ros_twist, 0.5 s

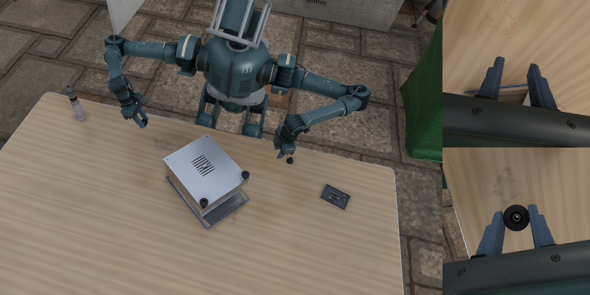R 355 -325 190, 0 37 -93, 100 0 0, 32. L 351 263 186, -9 -9 -99, 91 40 -12, 32. Base. Camera 1210 154 1332, -58 -9 -81, -23 97 6

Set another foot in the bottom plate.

right_twist: {linear: {x: 0.146, y: 0.157, z: 0.031}, angular: {x: 0.02, y: 0.00, z: 0.19}}
right_gripper: {position: 0.000}
left_twist: {linear: {x: -0.125, y: 0.102, z: -0.082}, angular: {x: -0.26, y: -0.05, z: -1.27}}
left_gripper: {position: 0.032}
cmd_vel: {linear: {x: 0.000, y: 0.000}, angular: {z: 0.000}}
